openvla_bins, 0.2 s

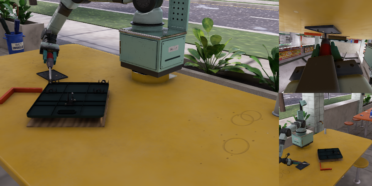R -461 -167 1428, 24 71 -66, 90 10 43, 35. Camera 479, 2 -92 -39

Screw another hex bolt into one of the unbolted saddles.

127 127 130 127 124 133 69
